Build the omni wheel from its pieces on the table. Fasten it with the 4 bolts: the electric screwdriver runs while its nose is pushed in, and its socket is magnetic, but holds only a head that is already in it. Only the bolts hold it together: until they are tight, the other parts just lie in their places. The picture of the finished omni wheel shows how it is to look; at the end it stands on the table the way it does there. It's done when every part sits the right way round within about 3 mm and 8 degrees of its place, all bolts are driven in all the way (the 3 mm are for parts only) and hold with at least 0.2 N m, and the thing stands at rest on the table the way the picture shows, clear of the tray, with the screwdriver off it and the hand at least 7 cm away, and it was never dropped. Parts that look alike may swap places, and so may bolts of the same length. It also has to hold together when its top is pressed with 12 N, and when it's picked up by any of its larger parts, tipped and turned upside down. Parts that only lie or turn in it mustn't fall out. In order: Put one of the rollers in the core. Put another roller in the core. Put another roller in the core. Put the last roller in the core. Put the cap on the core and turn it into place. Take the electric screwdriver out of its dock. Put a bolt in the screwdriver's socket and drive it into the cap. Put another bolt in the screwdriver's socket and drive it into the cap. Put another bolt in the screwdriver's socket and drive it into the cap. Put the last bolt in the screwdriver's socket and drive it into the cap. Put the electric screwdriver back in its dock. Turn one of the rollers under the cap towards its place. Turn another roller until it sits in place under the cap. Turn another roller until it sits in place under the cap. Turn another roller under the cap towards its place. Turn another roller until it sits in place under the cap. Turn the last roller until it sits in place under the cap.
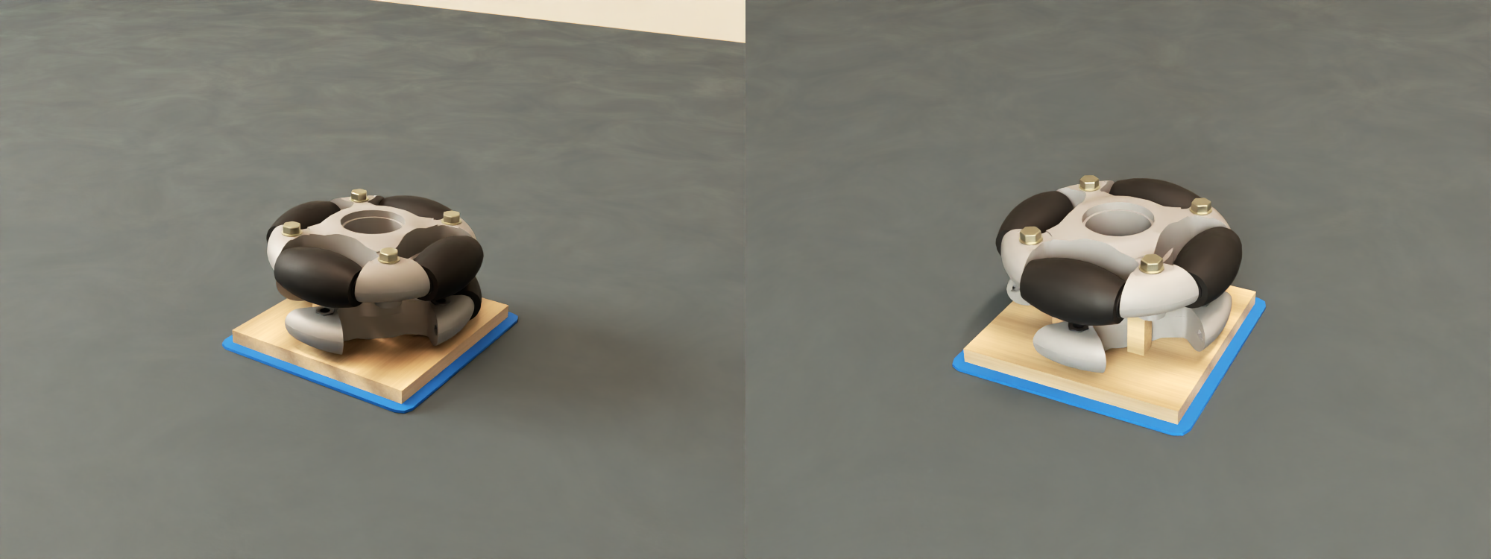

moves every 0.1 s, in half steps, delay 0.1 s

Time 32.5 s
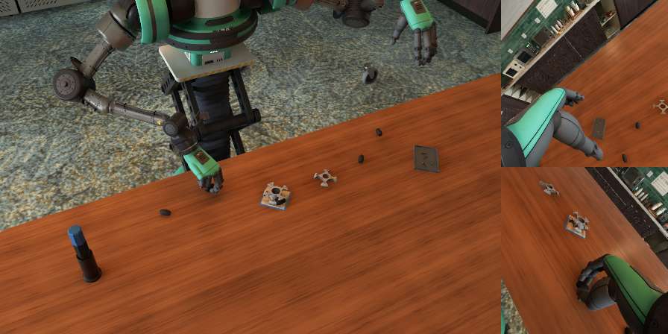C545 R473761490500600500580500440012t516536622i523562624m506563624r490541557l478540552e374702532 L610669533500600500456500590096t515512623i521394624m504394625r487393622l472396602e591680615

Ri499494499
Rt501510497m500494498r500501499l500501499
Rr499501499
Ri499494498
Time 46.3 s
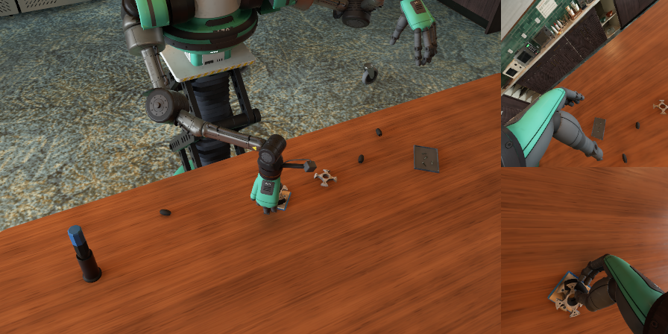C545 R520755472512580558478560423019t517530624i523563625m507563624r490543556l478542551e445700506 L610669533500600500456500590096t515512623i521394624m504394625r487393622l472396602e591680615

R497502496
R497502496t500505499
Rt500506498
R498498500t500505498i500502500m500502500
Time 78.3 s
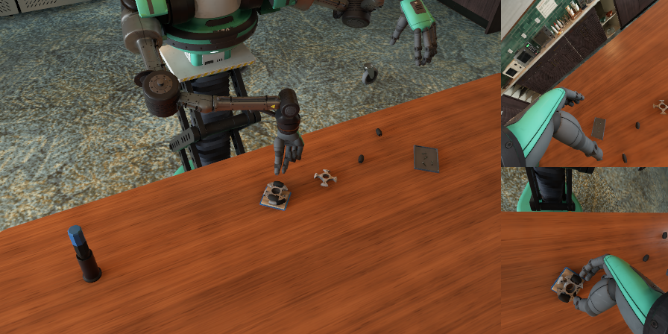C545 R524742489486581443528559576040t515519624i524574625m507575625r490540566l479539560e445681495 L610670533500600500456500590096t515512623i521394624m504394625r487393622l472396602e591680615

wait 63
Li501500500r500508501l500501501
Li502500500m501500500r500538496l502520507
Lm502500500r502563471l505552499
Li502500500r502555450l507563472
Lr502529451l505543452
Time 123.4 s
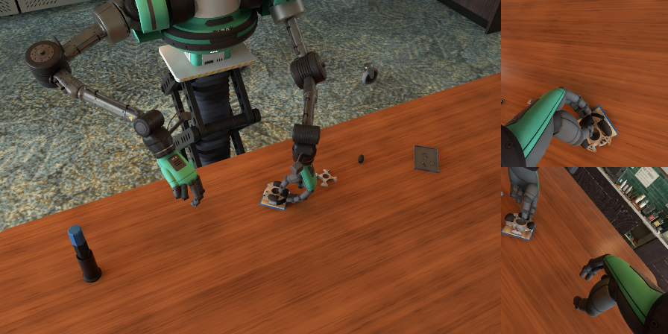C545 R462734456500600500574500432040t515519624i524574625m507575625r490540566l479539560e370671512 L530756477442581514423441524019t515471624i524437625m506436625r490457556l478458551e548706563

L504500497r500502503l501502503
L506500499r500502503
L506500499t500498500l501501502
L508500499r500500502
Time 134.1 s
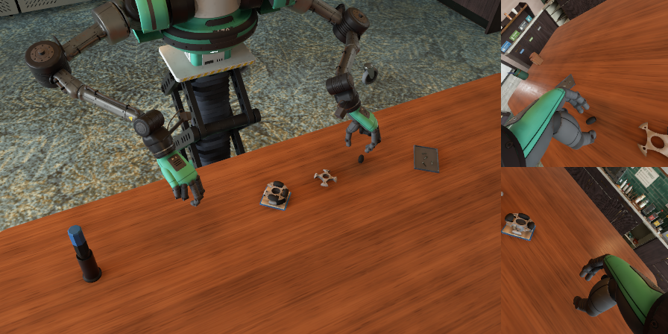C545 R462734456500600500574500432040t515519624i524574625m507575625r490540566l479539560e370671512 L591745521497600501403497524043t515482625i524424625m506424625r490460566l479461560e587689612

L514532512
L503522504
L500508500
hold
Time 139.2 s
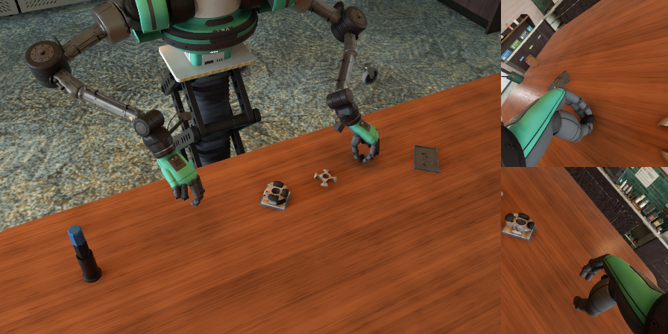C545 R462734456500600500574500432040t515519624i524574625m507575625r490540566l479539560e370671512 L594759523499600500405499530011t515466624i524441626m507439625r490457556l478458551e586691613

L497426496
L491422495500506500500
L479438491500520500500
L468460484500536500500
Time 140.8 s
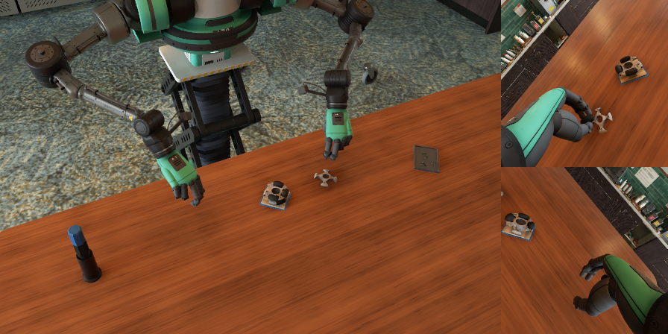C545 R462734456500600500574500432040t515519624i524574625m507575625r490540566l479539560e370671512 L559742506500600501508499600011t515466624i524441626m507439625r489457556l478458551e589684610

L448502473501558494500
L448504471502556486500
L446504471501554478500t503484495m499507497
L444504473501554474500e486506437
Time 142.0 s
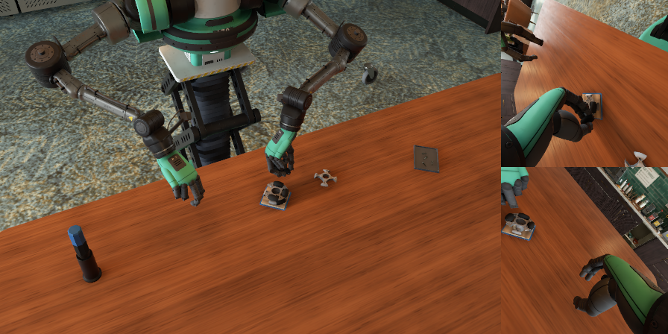C545 R462734456500600500574500432040t515519624i524574625m507575625r490540566l479539560e370671512 L525743489544587478589461526011t515466624i524441626m506439625r489457556l478458551e576687571

L447502477501552474500
L449504478501548476500
L455502482501544478500
L468500486502534484500
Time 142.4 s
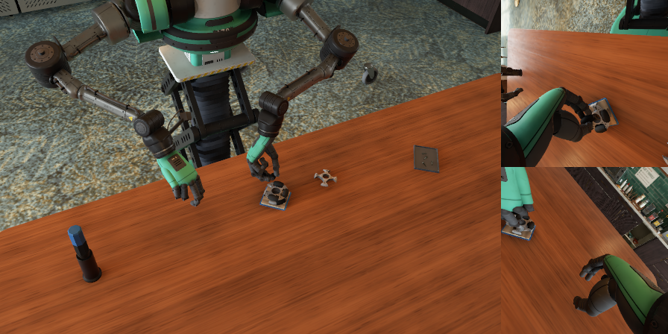C545 R462734456500600500574500432040t515519624i524574625m507575625r490540566l479539560e370671512 L516744484549580464585447498011t515466624i524441626m506439625r489457556l478458551e567685560

L485500494501516492500
hold
hold
hold
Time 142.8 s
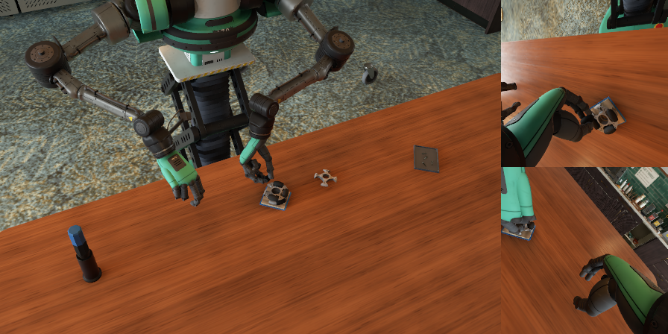C545 R462734456500600500574500432040t515519624i524574625m507575625r490540566l479539560e370671512 L515744483549578461582444492011t515466624i524441626m506439625r489457556l478458551e565685558

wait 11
Lt502484495
hold
L500506502498498500500
L501522504494494503500e505506507
L501536504493490507500
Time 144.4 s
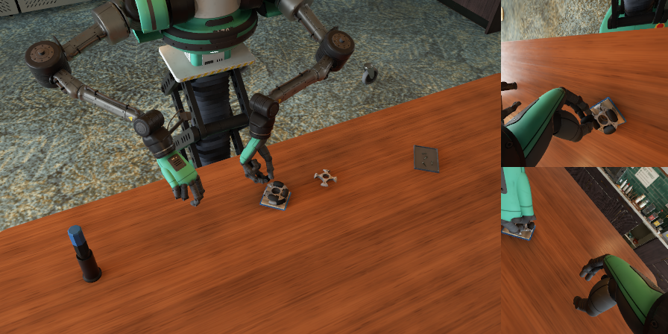C545 R462734456500600500574500432040t515519624i524574625m507575625r490540566l479539560e370671512 L514745483549578461583444493011t515466624i524441626m506439625r489457556l478458551e566685559

L503540504491490507500
L501534504493492505500
L501520504
L501510504
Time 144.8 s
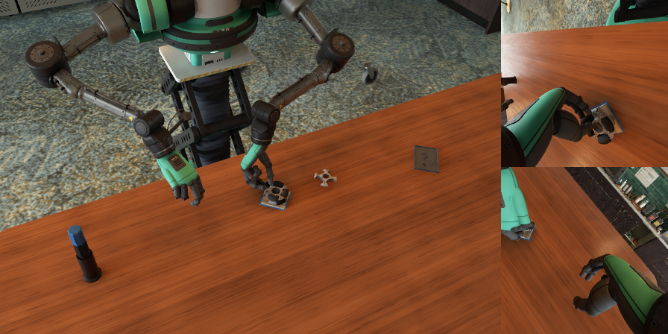C545 R462734456500600500574500432040t515519624i524574625m507575625r490540566l479539560e370671512 L515752484549578460585448502011t515466624i524441626m506439625r489457556l478458551e566689561

L501508504502500500500
L501508504506500499500
L500506502514500496500
L500504498521500491500i498509497
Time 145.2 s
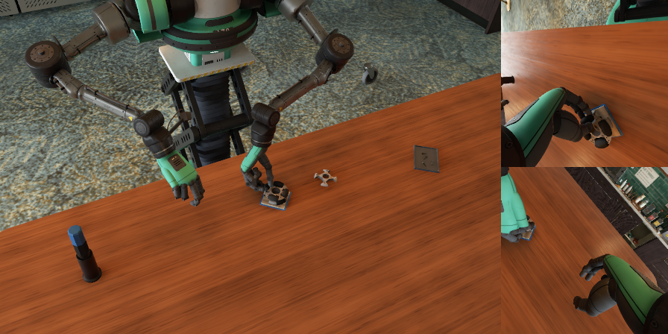C545 R462734456500600500574500432040t515519624i524574625m507575625r490540566l479539560e370671512 L515754485549579464585447499011t514466624i524441626m506439625r489457556l478458551e565689560

L499506496525500489500
L499506496525500491500
L501504496523498491500
L502502498519500493500
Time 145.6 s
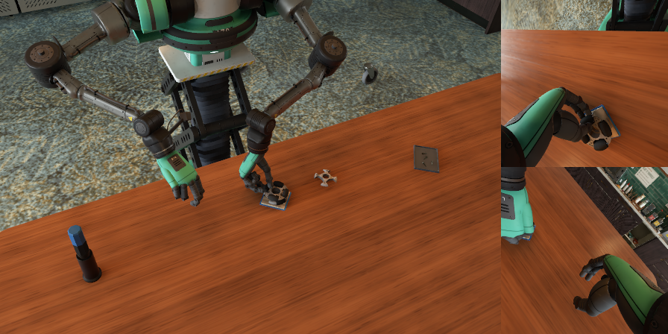C545 R462734456500600500574500432040t515519624i524574625m507575625r490540566l479539560e370671512 L515755484554581477581442490011t514466624i524441625m506439625r489457556l478458551e557687553

L502504498512500496500t504484494
L502502498506500497500
hold
hold
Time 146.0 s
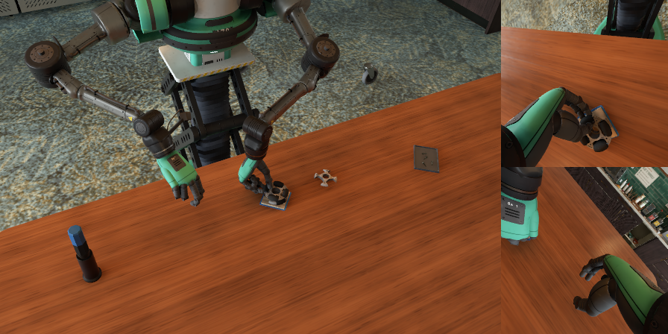C545 R462734456500600500574500432040t515519624i524574625m507575625r490540566l479539560e370671512 L514755484557580483579441486011t514466624i524441625m506439625r489457556l478458551e553687551

Lt504484495
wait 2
Lt502491498i499505499m500504499
Lt500499500i500501500m500501500
Lt500501500i500499500m500499500
Lt500501500i500498500m500498500
Lt500502500i500498500m500498500
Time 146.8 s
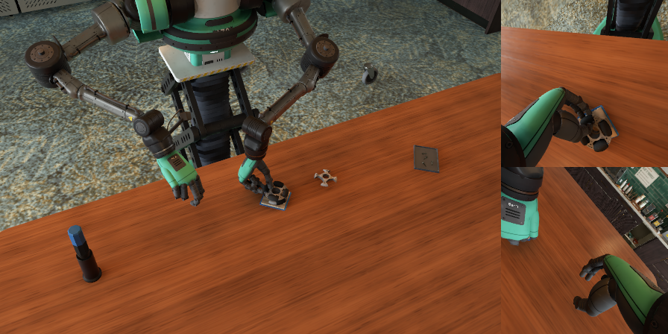C545 R462734456500600500574500432040t515519624i524574625m507575625r490540566l479539560e370671512 L515755484557580483579441486014t514468625i524439626m506438625r489457556l478458551e553687551

Lt500502500i500497500m500497500
Lt500502499
hold
Lt501501500i500498500m500501500r500501502l500501501
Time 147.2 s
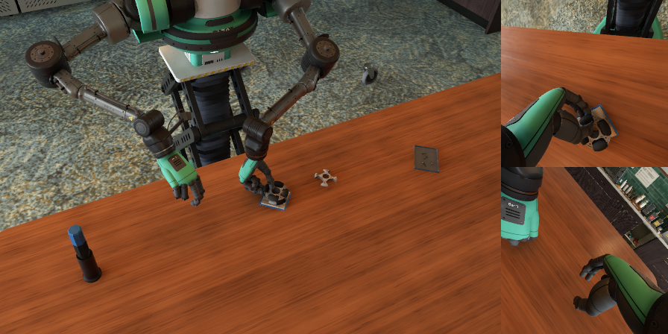C545 R462734456500600500574500432040t515519624i524574625m507575625r490540566l479539560e370671512 L515756484557580483579441486019t514470624i524437626m506435625r489457556l478458551e554687551

Lr500502506l501502505
L498500500r500502504l500501504
L498502500r500502507l500501503
L496502501l500500502
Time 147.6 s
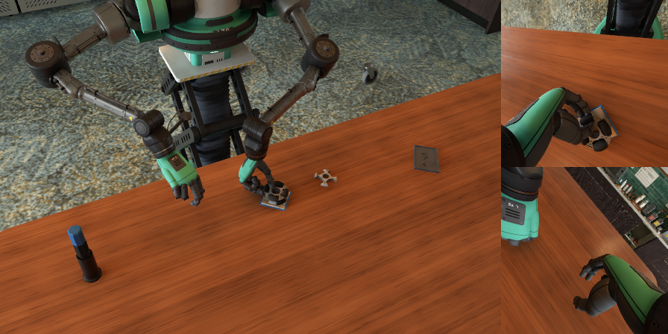C545 R462734456500600500574500432040t515519624i524574625m507575625r490540566l479539560e370671512 L515756484557580483579441486020t515471624i524435626m506436625r490459561l478460555e553687551

L494502501r500501505
L492500501
L492500503l500500502
L494500503
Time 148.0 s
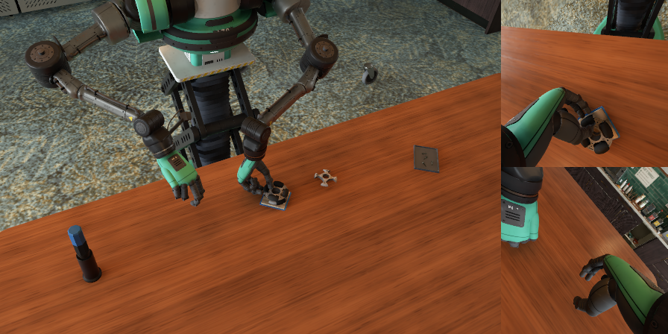C545 R462734456500600500574500432040t515519624i524574625m507575625r490540566l479539560e370671512 L513756484557580483579441486021t515472625i524435626m506436625r490460566l478460557e553687551

L494502503
Ll501500501
L496500503t501496499
L500494500t501496499i500499500m500498500
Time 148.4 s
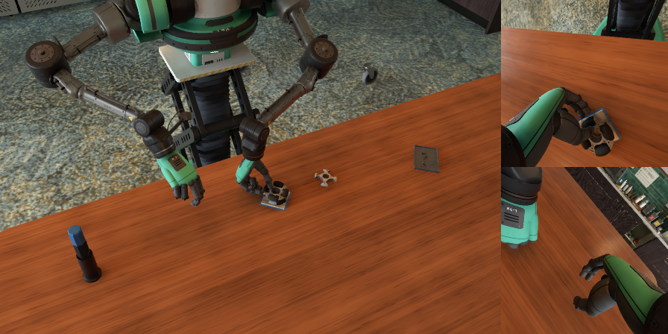C545 R462734456500600500574500432040t515519624i524574625m507575625r490540566l479539560e370671512 L513756484557580483579441486024t514474625i524435626m506436625r490460566l479460559e552687551

L508484497l500501501
L510468497t501500499i500496499m500495500
L508448497t500505500i499494500m500494500
L502442500i500496500m500496500
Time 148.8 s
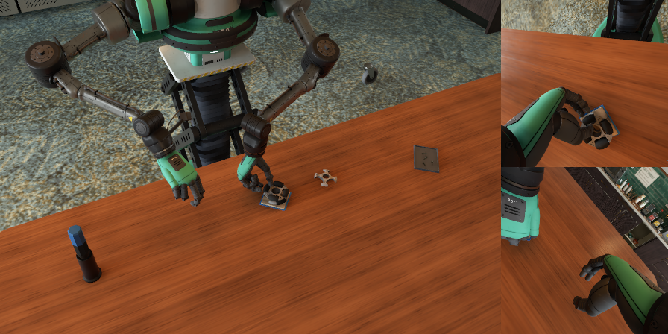C545 R462734456500600500574500432040t515519624i524574625m507575625r490540566l479539560e370671512 L514750484557580483579441486026t515473624i524432625m506432625r490460566l478461559e554685550

L502450500t500508500i500494500m500494500
L500468500
L500484500t500504500
L500496500
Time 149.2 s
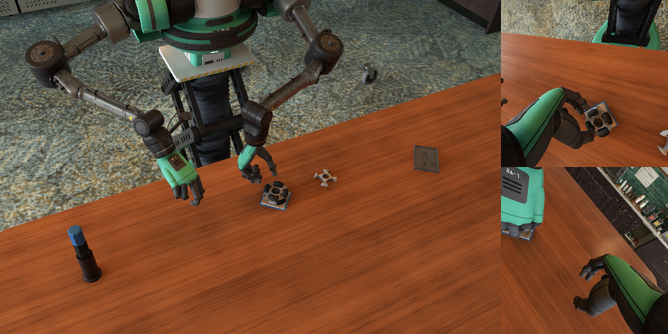C545 R462734456500600500574500432040t515519624i524574625m507575625r490540566l479539560e370671512 L514742484557580483579441486039t515480624i524426625m506426625r490460566l478461559e556682550

hold
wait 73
Lt500503501i499495501m500504498
Lt500513502i497485502m499517488
Lt500523500i494475500m499530468
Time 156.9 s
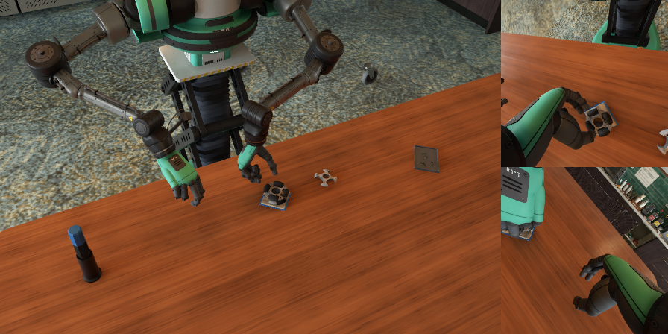C545 R462734456500600500574500432040t515519624i524574625m507575625r490540566l479539560e370671512 L514742484557580483579441486042t515482625i524423626m506428624r490460566l478461559e556682550

Lt500527498i493475498m500525458
Lt500520497i494483496m501513463
hold
hold
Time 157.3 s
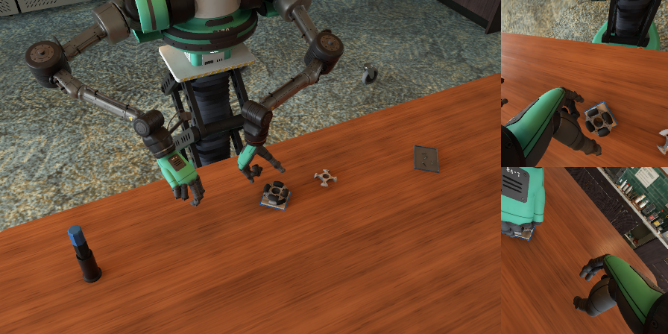C545 R462734456500600500574500432040t515519624i524574625m507575625r490540566l479539560e370671512 L514742484557580483579441486069t515510624i516396624m506456579r490460566l478461559e556682550

Lm500500497
Lm500500499
hold
L502498502500498502500
L515498504499484508500
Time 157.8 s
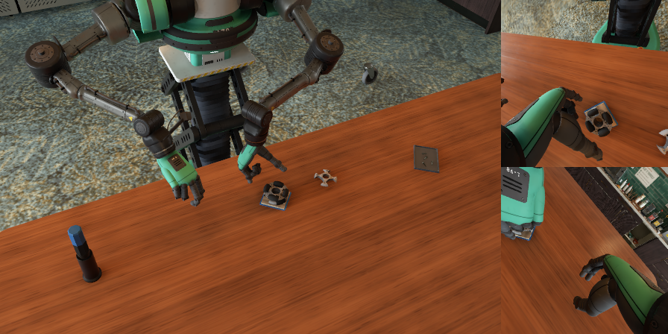C545 R462734456500600500574500432040t515519624i524574625m507575625r490540566l479539560e370671512 L514742484557580483579441486072t515512623i515394623m506456574r490460566l478461559e556682550

L531498506496470517500e538504527
L543500508493460523500
L548500510491454525500
L550500512491450527500
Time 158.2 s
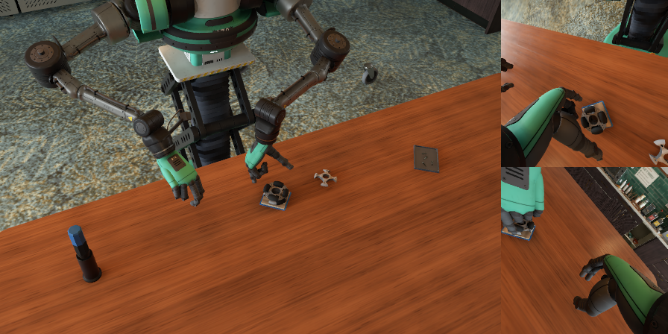C545 R462734456500600500574500432040t515519624i524574625m507575625r490540566l479539560e370671512 L520742486549587492587452507072t515512623i515394623m506456574r490460566l478461559e565684558

L552498511491450527500
L552498511491450527500
L552500511491452527500
L552500511491452527500
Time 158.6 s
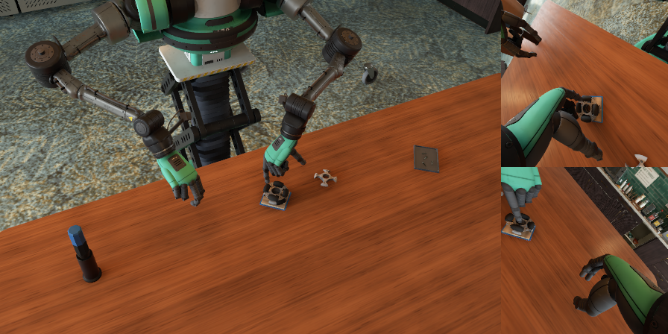C545 R462734456500600500574500432040t515519624i524574625m507575625r490540566l479539560e370671512 L530742488531595502586471542072t515512623i515394623m506456574r490460566l478461559e575688571

L552500511491452527500
L554500511491450527500e535504568
L554500511491450525500t500497501i500503501
L554498511491450521500t500499500i500501500
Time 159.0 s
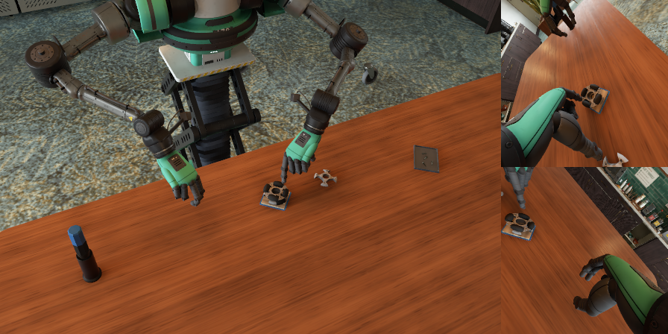C545 R462734456500600500574500432040t515519624i524574625m507575625r490540566l479539560e370671512 L541743490511599503569490572072t515512623i515394623m506456574r490460566l478461559e582690585

L552500513492450517500t501497501i500503501
L552502513495446511500t501500500i500500501
L552502513499444504500t500498501i500502501
L552500513500444500500t500499500
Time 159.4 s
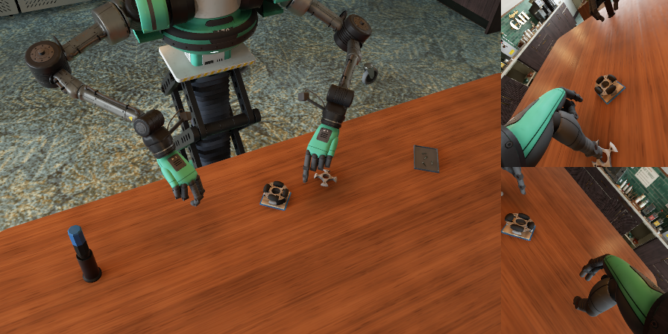C545 R462734456500600500574500432040t515519624i524574625m507575625r490540566l479539560e370671512 L553743493499600500532500595069t515510624i515396624m506456574r490460566l478461559e586689597

L552498513500444498500t500498501i500502501
L552500515502442498500
L554502515502442500500t500497501i500502501
L552500515500442500500t500496501i500507501m500500499
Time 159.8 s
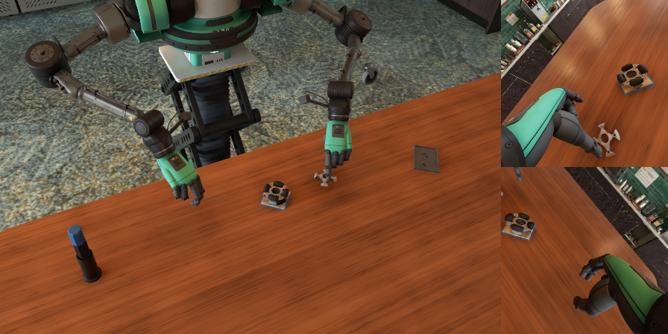C545 R462734456500600500574500432040t515519624i524574625m507575625r490540566l479539560e370671512 L563743496500600500495500600066t515508624i515398625m506456574r490460566l478461559e587689602

L550502516500444500500t500491502i500512502m500500497r500500497l501499498
L550502514500444500500t500487502i500515502
L548504510500446500500t500486502i500514501m500500497l501499497e496504497
L531516508502464498500t500489501m500500497r500500497l501500498
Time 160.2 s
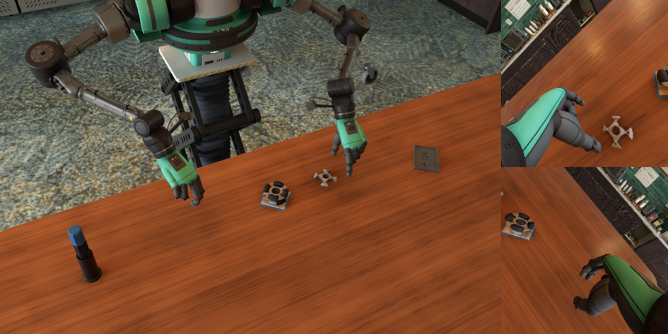C545 R462734456500600500574500432040t515519624i524574625m507575625r490540566l479539560e370671512 L574743499499600500455500589048t515497626i515412627m506456572r490460564l479460558e586691604

L517524504502482498500t500510498i500487498m500500503r500500502l500500502
L504520503l500500502
Lr500499503l500500502
Lr500500502l500500501
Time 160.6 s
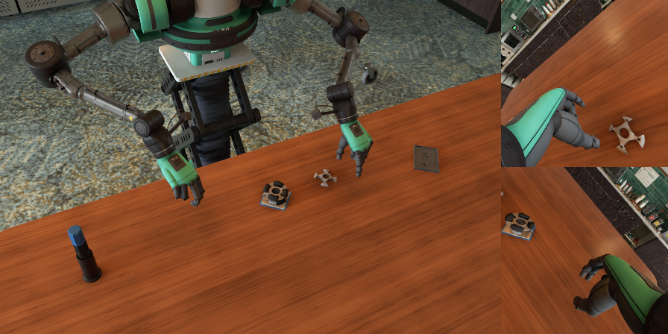C545 R462734456500600500574500432040t515519624i524574625m507575625r490540566l479539560e370671512 L578747500499600501444499583057t515502625i515404626m506456574r490460565l479460558e585692604

Lr500500501
Ll500501501
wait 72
L498500500t500499500i500502500
L488506502t500496500i500505500
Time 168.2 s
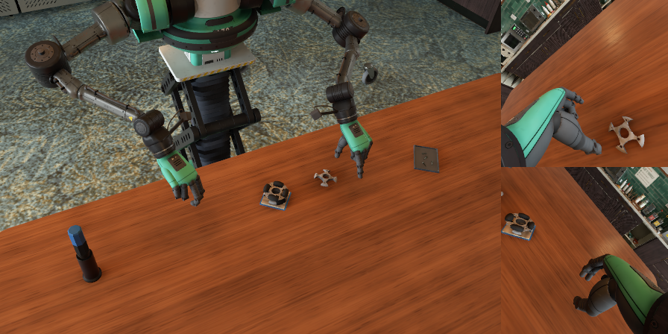C545 R462734456500600500574500432040t515519624i524574625m507575625r490540566l479539560e370671512 L577747500500600501444499583060t515504625i515403626m506456574r490460566l479461560e585692604

L474512505500502500500t500494500i500507500
L465518507t500490500i500504500
L461520507500502500500t500490500i500506500
L461520507500504500500t500491500i500510500
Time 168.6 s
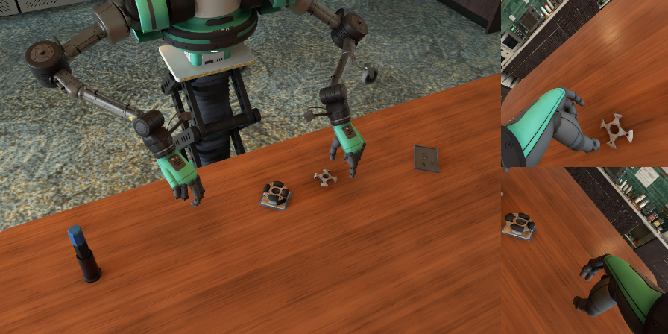C545 R462734456500600500574500432040t515519624i524574625m507575625r490540566l479539560e370671512 L571750501500600501446499584047t516495625i515409626m506456574r490460566l479461560e584694604

L461520507t500491500i500511500
L467524506500502500500t500491500i500511500
L475526507500502500500i500504500
L483528506t500499500i500504500
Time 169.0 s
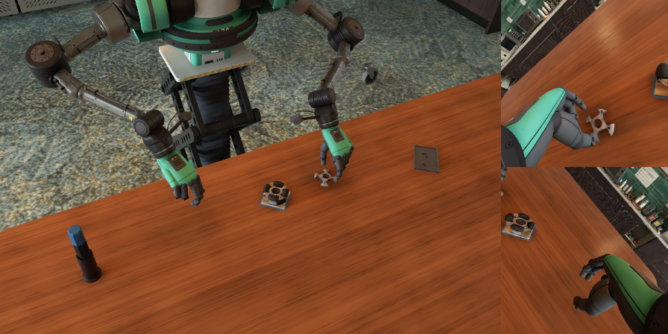C545 R462734456500600500574500432040t515519624i524574625m507575625r490540566l479539560e370671512 L564755502500600501447499585031t516485625i515422626m506456574r490460566l479461560e582697604

L488528504t500498500
L494524501t500499499i500504499
L498520498t500494499i500508499m500500498r500499498l500499498
L500514500t500489498i501513498m500500497r500500497l501500497
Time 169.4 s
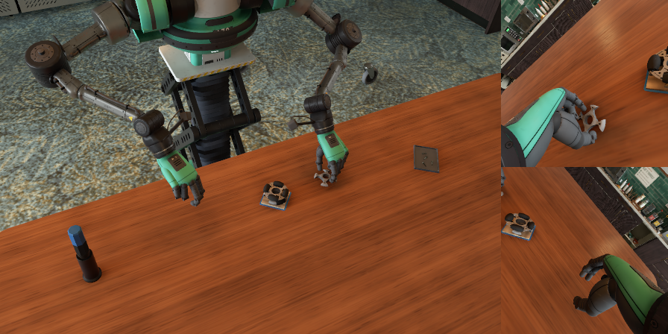C545 R462734456500600500574500432040t515519624i524574625m507575625r490540566l479539560e370671512 L562761502500600501447499585026t516483624i516426625m506456574r490460566l479461559e580699603

Lt500487498i501514498m500500497l501499497
L500500500t500487498i501513498m500500497r500500497l501499497
Lt501489498i501510498m500500497r500500497
Lt501489498i501511498m500500497l500500498
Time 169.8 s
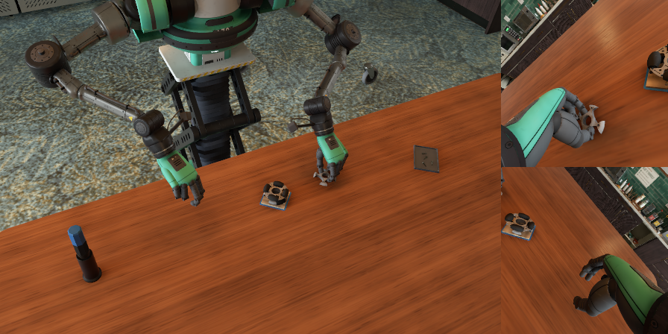C545 R462734456500600500574500432040t515519624i524574625m507575625r490540566l479539560e370671512 L563761503500600501447499585015t515475624i516434625m506456570r490460562l479460555e580700603

Lt501488498i501512497m500500497r500500497l500500498
Lm500500497l500500498
Lt501487497i501513496m500500497r500499497l500499498
Lm500500497l500499498
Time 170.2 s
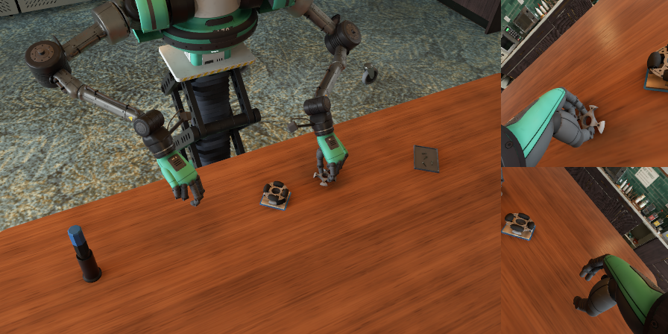C545 R462734456500600500574500432040t515519624i524574625m507575625r490540566l479539560e370671512 L562761502500600501447499585014t515475624i515435625m506456566r490460559l479460553e580700603

Lm500500497r500499498
Lm500499498r500499498l500499498
hold
L500490500m500499499r500499499
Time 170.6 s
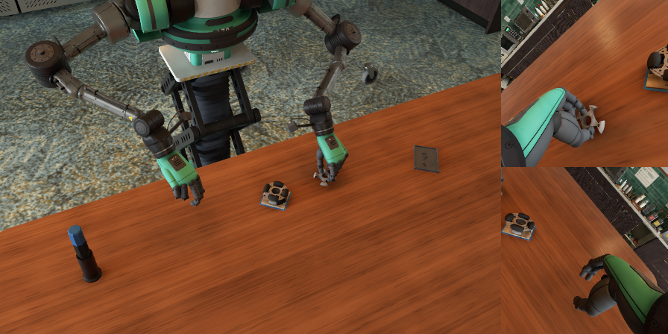C545 R462734456500600500574500432040t515519624i524574625m507575625r490540566l479539560e370671512 L563761502500600501447499585015t515475624i515435625m506456563r490459556l478458551e580700603

L500474500r500498499
L498452500e514482498
L498432500
L485426492
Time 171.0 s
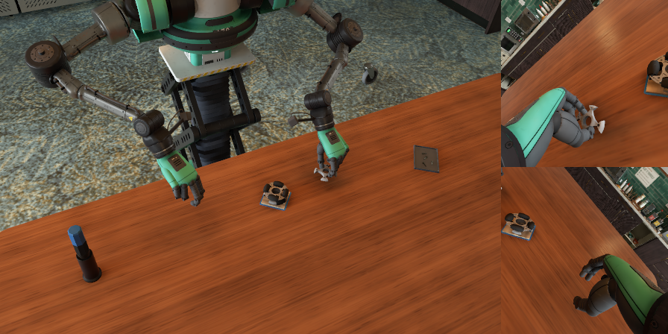C545 R462734456500600500574500432040t515519624i524574625m507575625r490540566l479539560e370671512 L562752502500600500447499585015t515475624i515435625m506455562r490457556l478458550e582697603

L463432481500502500500
L442452469500504500500
L428476461500506500500t500487497
L422492458502506500500e467520436
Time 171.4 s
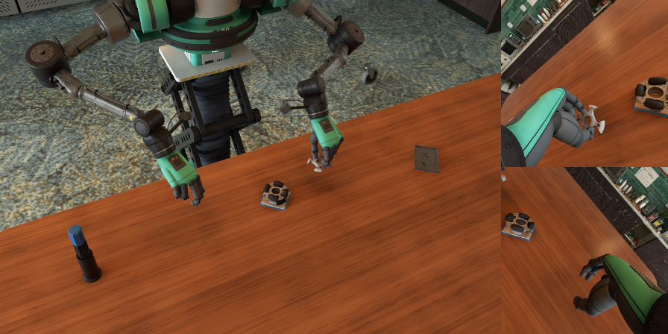C545 R462734456500600500574500432040t515519624i524574625m507575625r490540566l479539560e370671512 L551742497500600500449500586015t515475624i515435625m506455562r490457556l478458550e579698594

L422492456500506500500
L424490456500504500500
L422494456500504500500
L422494458500506500500
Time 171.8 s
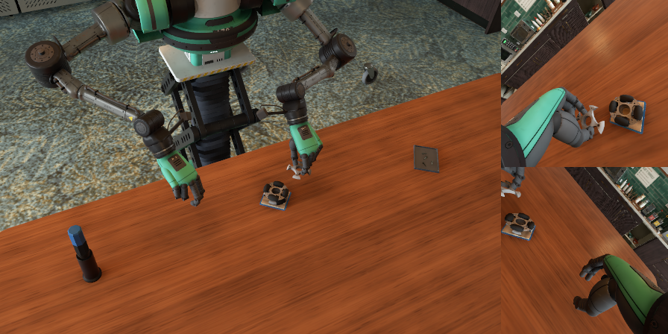C545 R462734456500600500574500432040t515519624i524574625m507575625r490540566l479539560e370671512 L535741487500600501453499588015t515475624i515435625m506455562r490457556l478458550e570702580

L429498463e459504447
L446506471498504500500
L470518484
L489520495
